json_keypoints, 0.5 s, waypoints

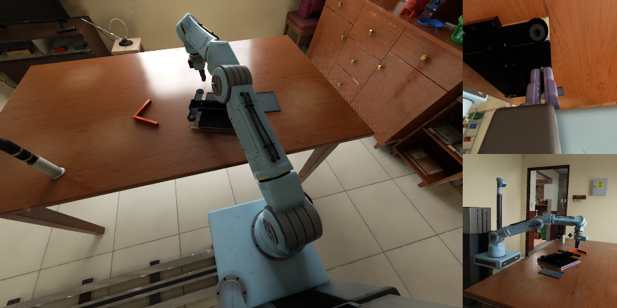R 744 118 127, -3 -12 -99, 96 -28 1, 6. Base. Camera 7 168 612, 52 -13 -84, -24 -97 0
{"arm": {"points": [747.8, 132.5, 245.8, 731.9, 121.8, 126.7, 756.8, 114.6, 126.8]}, "base": [0.0, 0.0, 0.000]}

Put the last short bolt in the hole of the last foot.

{"arm": {"points": [748.5, 162.8, 228.3, 741.9, 145.3, 109.4, 761.6, 148.9, 109.5]}, "base": [0.0, 0.1, 0.000]}
